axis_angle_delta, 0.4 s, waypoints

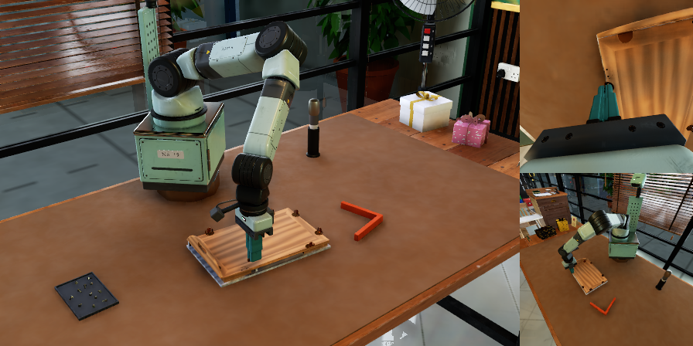R 278 -428 60, 0 0 -100, -62 78 0, 0. Camera 485 -1601 875, -14 88 -45, 99 15 -2

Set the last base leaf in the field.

position: -1.2 -1.4 -1.2; gripper: 0.0
